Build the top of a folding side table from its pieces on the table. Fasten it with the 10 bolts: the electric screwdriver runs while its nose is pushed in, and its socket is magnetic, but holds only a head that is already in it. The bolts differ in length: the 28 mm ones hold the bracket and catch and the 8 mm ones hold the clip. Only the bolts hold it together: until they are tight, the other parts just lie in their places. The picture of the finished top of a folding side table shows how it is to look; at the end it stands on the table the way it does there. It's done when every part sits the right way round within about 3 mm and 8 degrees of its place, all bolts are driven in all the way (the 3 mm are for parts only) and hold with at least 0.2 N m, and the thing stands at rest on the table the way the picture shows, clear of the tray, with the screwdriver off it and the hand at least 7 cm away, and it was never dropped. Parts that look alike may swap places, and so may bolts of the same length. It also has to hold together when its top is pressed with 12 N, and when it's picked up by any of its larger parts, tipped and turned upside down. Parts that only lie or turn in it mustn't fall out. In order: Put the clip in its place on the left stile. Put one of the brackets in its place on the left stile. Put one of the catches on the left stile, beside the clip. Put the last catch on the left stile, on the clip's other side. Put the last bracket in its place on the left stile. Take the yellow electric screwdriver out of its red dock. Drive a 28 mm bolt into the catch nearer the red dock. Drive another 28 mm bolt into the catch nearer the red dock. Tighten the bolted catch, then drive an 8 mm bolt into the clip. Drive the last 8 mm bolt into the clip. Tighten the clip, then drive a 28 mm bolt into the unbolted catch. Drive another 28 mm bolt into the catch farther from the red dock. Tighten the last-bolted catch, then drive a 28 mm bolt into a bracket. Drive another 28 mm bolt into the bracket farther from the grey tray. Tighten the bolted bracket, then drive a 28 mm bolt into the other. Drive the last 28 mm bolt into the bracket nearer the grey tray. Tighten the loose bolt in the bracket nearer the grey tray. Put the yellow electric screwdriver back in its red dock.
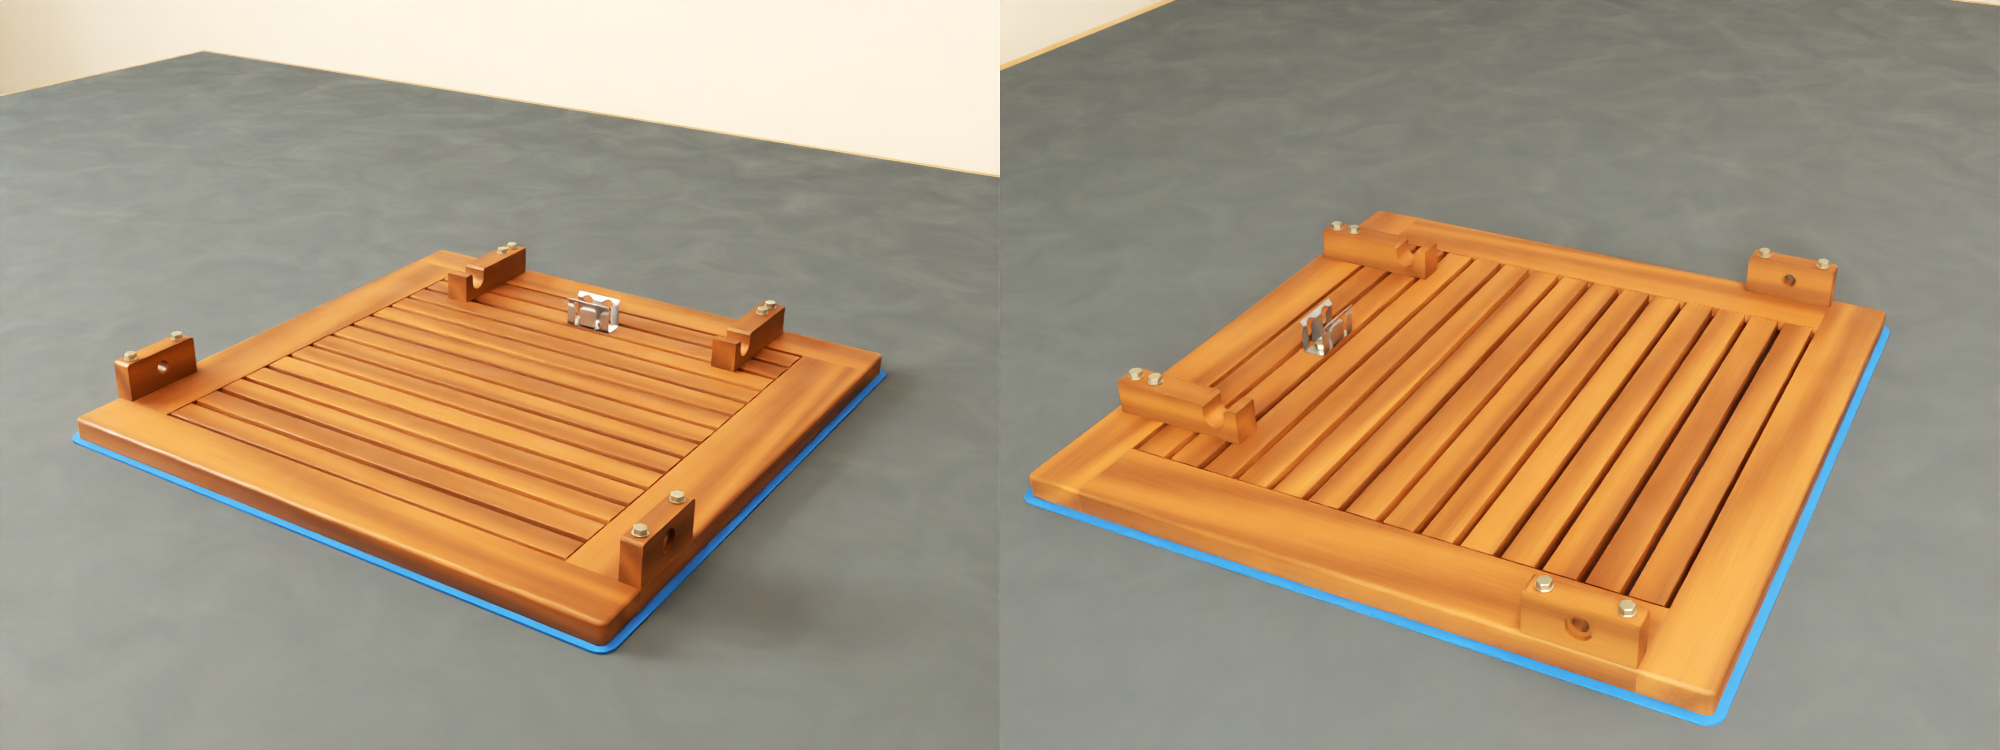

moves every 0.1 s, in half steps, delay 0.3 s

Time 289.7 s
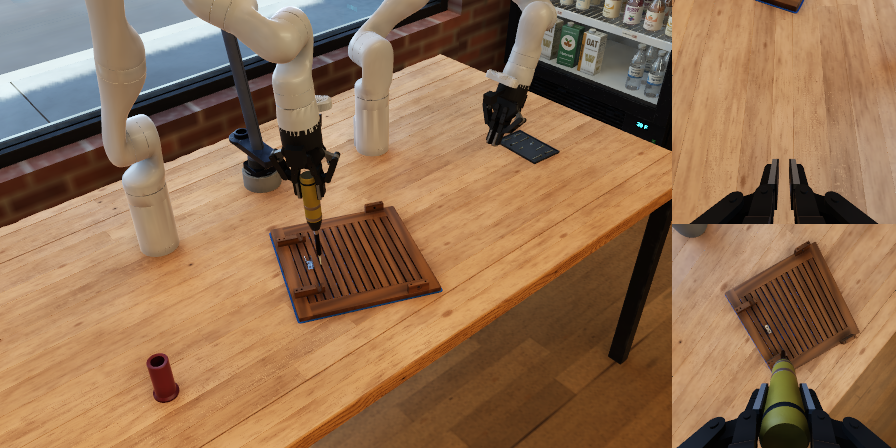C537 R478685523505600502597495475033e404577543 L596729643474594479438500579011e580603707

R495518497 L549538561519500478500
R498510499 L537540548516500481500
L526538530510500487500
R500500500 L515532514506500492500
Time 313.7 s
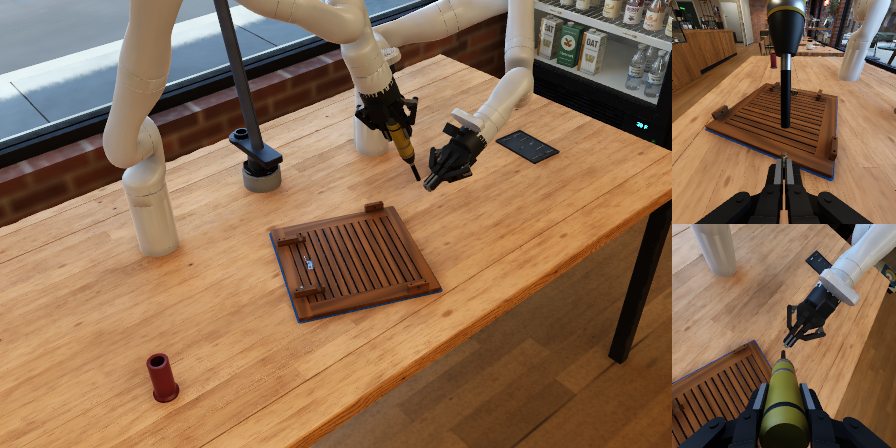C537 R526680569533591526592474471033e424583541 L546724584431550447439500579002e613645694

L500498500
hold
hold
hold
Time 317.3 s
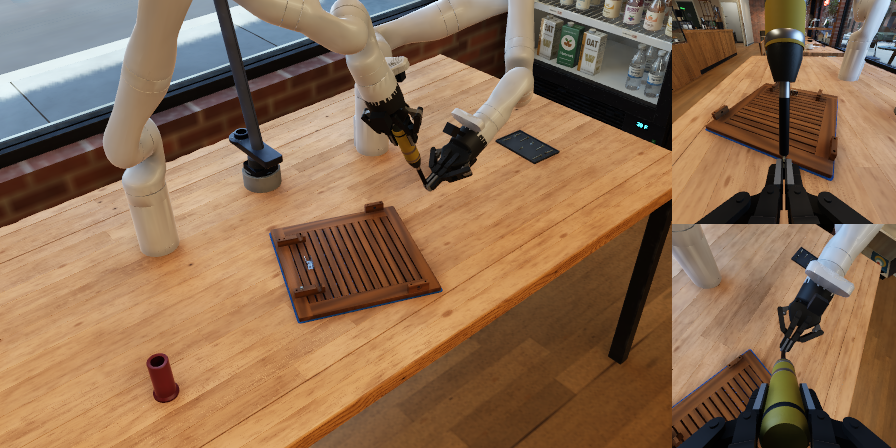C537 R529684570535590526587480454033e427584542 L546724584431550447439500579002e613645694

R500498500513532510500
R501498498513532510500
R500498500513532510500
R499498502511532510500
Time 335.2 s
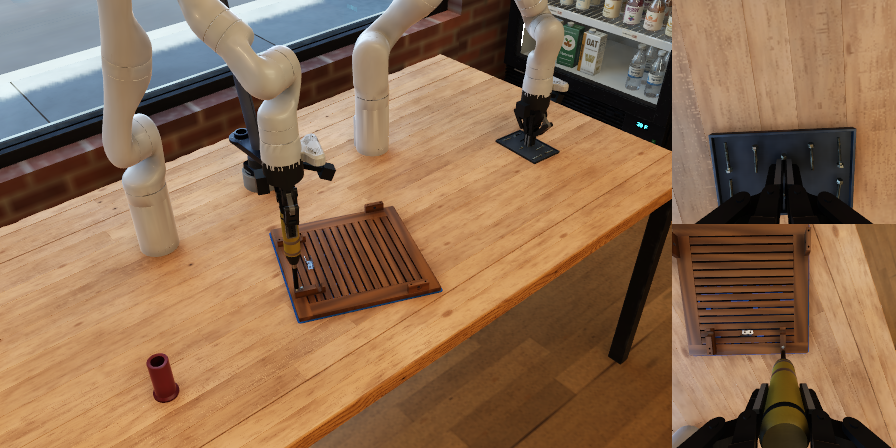C537 R468699516501600499524499403033e409577548 L623745664499600499550499414002e583597661

L503462499
L497464501
L499470502
L497482501
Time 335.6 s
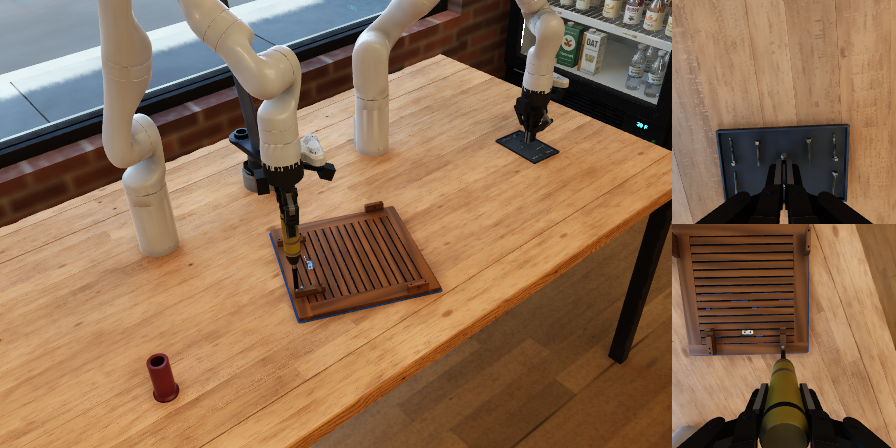C537 R468699516501600499524499403033e409577548 L623741664499600498550499414002e581595660

hold
L500498500
hold
hold
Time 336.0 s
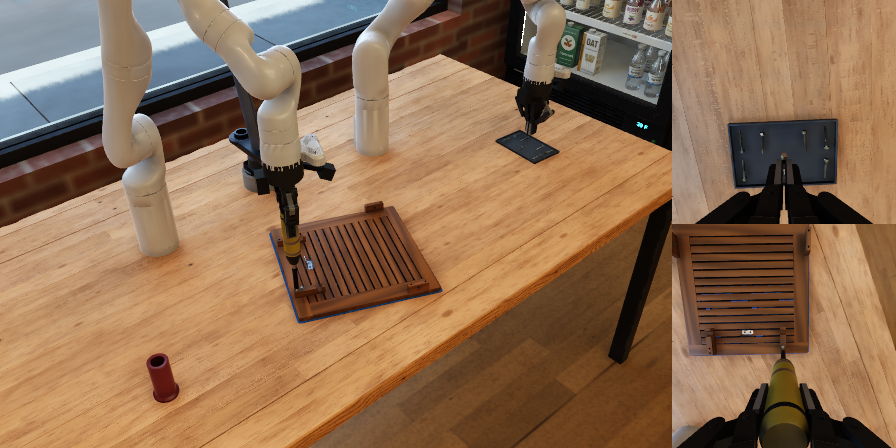C537 R468699516501600499524499403033e409577548 L623735664499600499550499414002e576592660

hold
L500500500
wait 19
R500502500 L500498500
R502504501 L500492500500502500500
R502508501 L497484496498506499500
R500512500 L491480491496512503500
R500512500 L481478484496518505500
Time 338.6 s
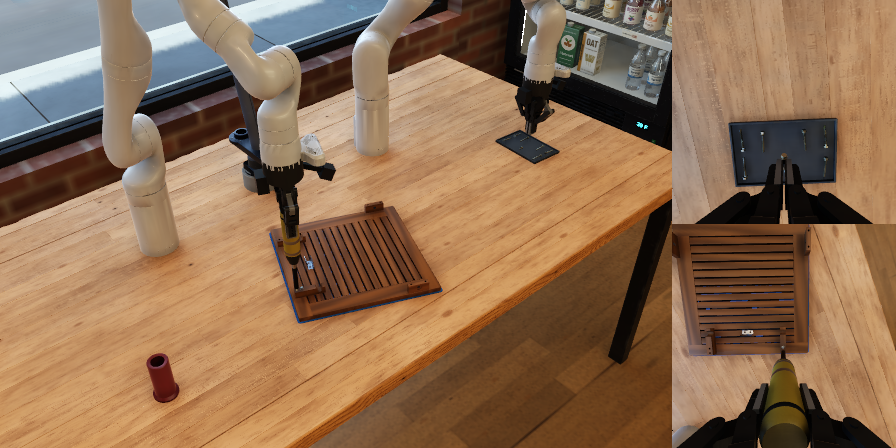C537 R468699516501600499524499403033e409577548 L623735664499600499550499414002e576592660

L475478477495526506500
R500510500 L470482470492532507500
L471486468492536507500e491492523
L471488468490536506500
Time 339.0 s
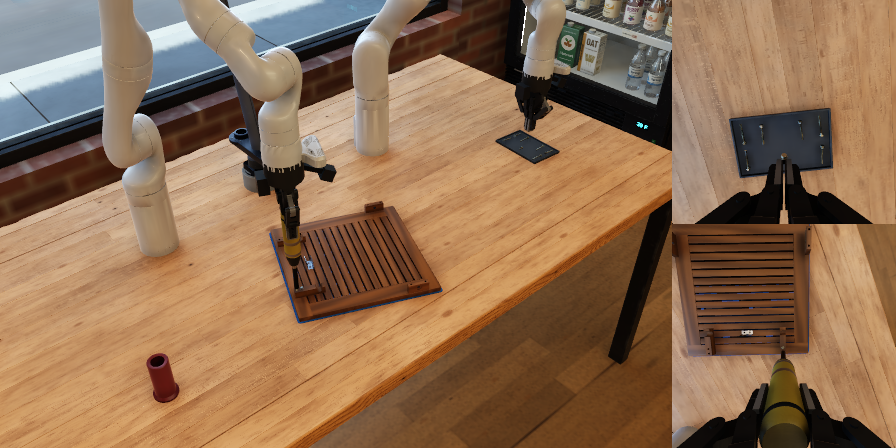C537 R469700516500600499524499403033e410577548 L621732663498600497545499411002e573590662

L469492468490536506500
L469496468490536506500
L470498466490536506500
L468500465488534506500
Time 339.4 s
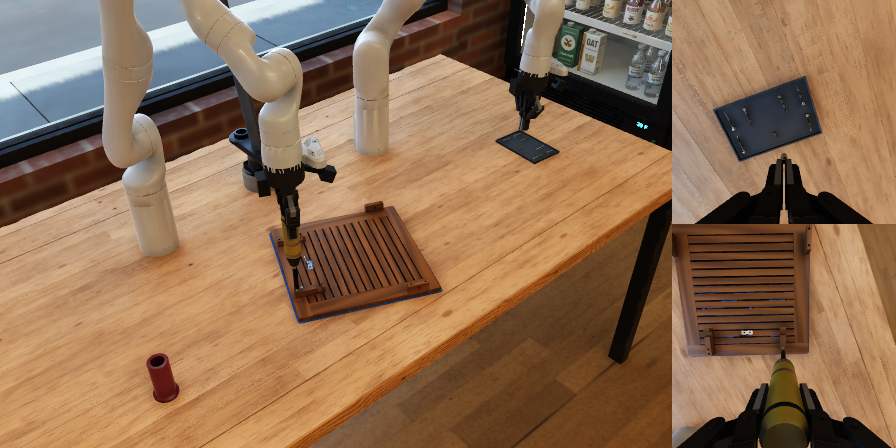C537 R469700516500600499524499403033e410577548 L616728657492599494523495403002e571588665

L468500465487534505500
R497508501 L467500467487536505500
L467500467487536505500
L464500468485536504500
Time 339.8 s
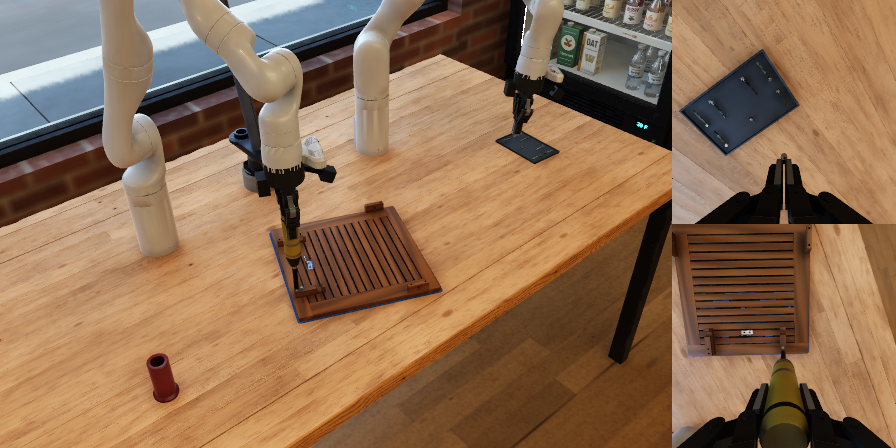C537 R469700516500600499524499403033e410577548 L609727649485598489494488401002e571588668

L463498467485536504500
R500508500 L464498468485536504500
L464498468483536503500
R499510502 L468496469484534501500
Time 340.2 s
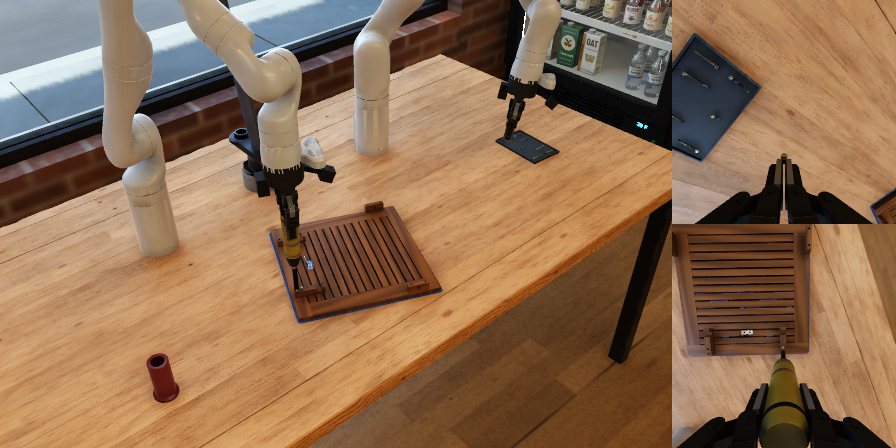C537 R468700516500600499524499403033e410577548 L602727642479596484469478407002e571588670

L470498466482534500500
L470500461482534500500
L468500465481534502500
L467500467482534500500
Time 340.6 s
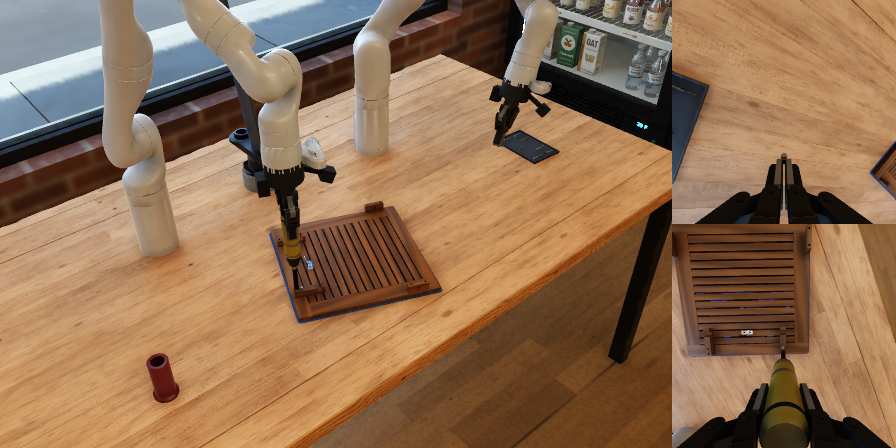C537 R468700516500600499524499403033e410577548 L595727636473594481449469419002e572589673

R498508499 L466500468482532500500
R498510499 L466500468480532499500
L468500469480532499500
L466500468480532499500
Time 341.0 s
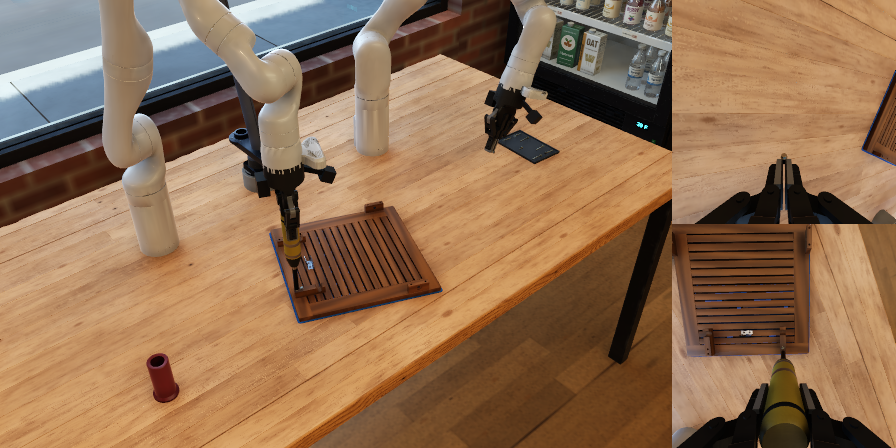C537 R468701516500600499524499403033e410577548 L588727628467591476430459442002e575591676

L464500468479532499500
L466500468477530498500
R500508500 L469500468478530496500
L471500468479530497500
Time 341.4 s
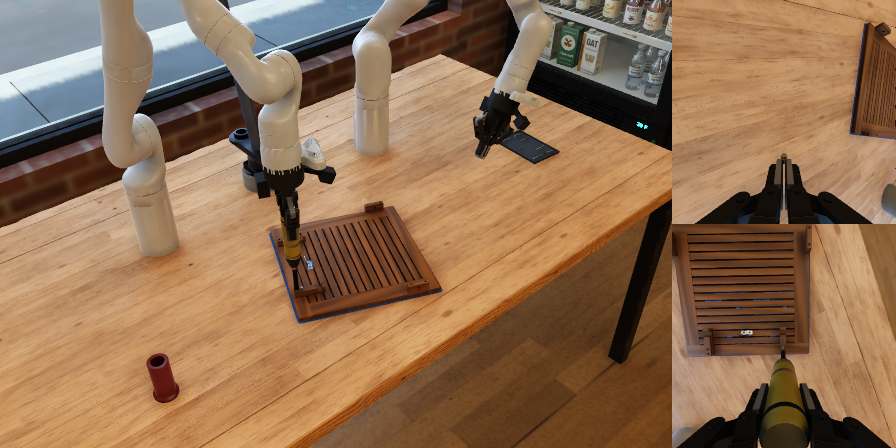C537 R468701516500600499524499403033e410577547 L581727621461588473418453466002e579593678

L469498468479530497500
R500510500 L469498468477530498500
R498510499 L469496468476530495500
L469498468476528495500
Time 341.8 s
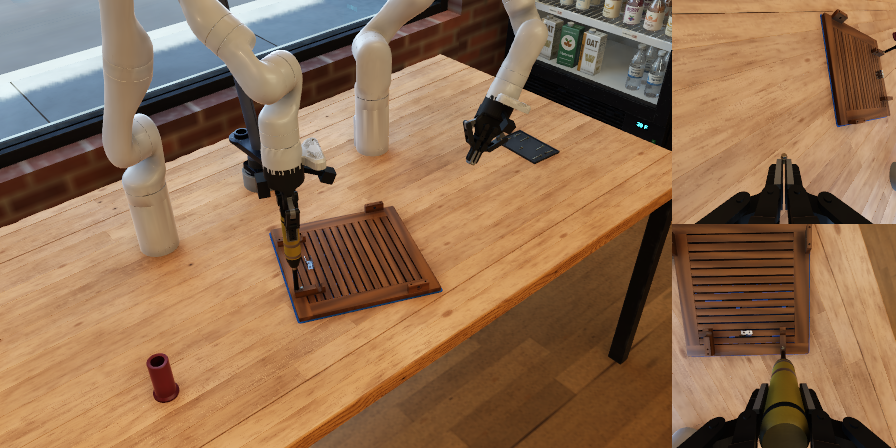C537 R468701516500600499524499403033e410577547 L575727614457584468412452493002e583597681

L468500465476528495500
L468502465476528495500
L467500462474528494500
L466500464474528494500
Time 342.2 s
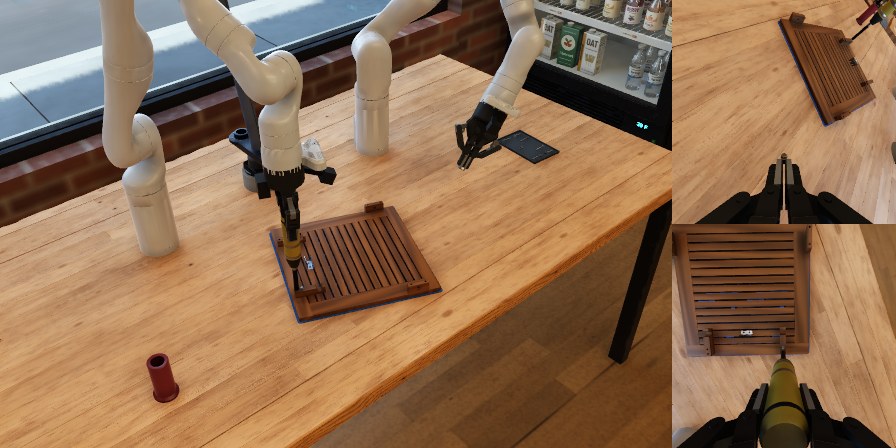C537 R468701516500600500524499403033e410577547 L568726607452580465412456520002e588602684

R499510502 L467500467474526494500
L467500467474526494500
L470498466474524494500
L470498466472524493500
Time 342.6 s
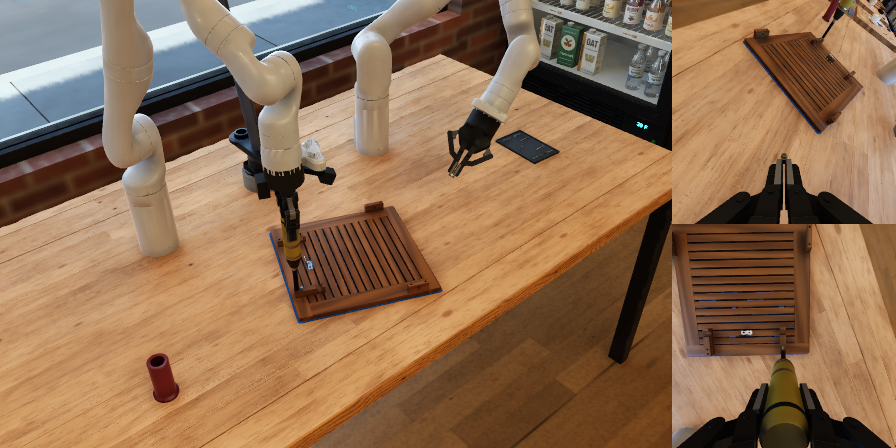C537 R468701516500600500524499403033e410577547 L562727600448576461417464542002e595610685

R498510499 L468500465473524492500
L467500467473524492500
L468498469475522492500
R497510501 L474494476480516495500
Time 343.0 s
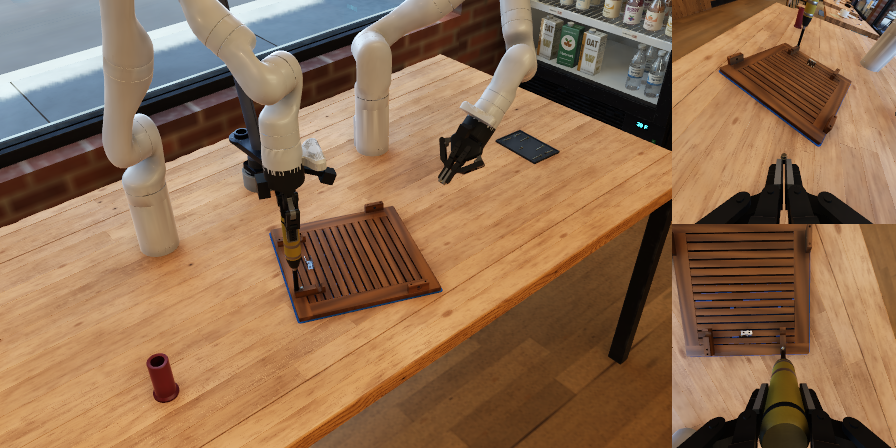C537 R468701516500600499524499403033e410577547 L555726593443571458425477562002e601618686

L477490483486510496500
L485488489492506498500
L492490494496504500500
R499510502 L499492497
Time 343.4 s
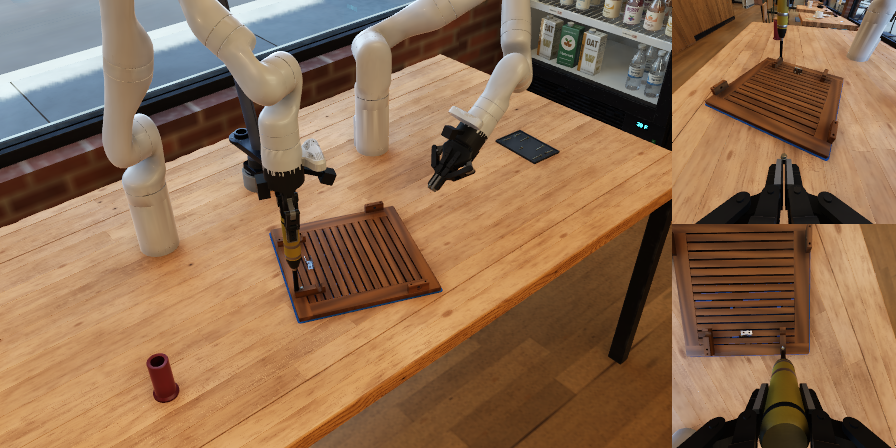C537 R468701516500600499524499403033e410577547 L548726586440565455437496578002e606627685

hold
hold
R498510499 L500500500
hold
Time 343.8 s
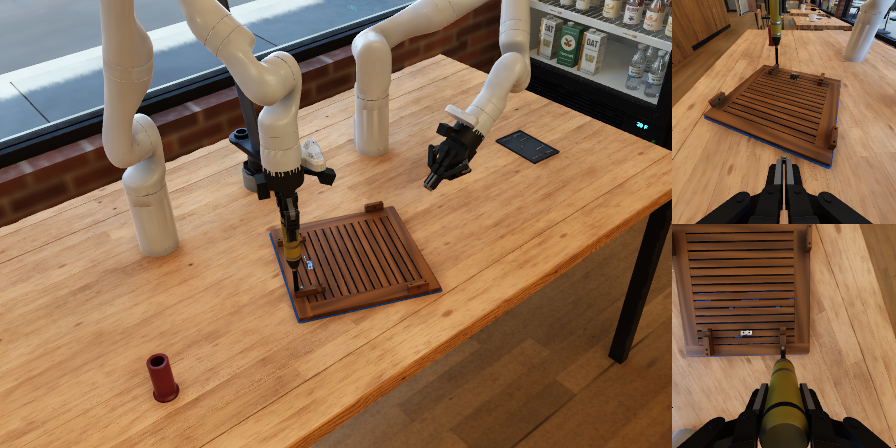C537 R468702516500600499524499403033e410577547 L546724584439564454440499580002e607627685

hold
hold
hold
hold
